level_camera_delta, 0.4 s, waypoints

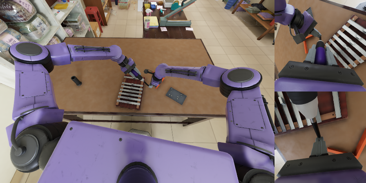R 109 647 403, -22 97 5, 23 0 97, 2. L -1 535 429, 62 78 -12, -75 54 -38, 31. Base. Camera 704, 0 88 48, 100 0 0

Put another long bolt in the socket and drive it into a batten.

R500497498500500501498 L502499499500502499490 B500500500
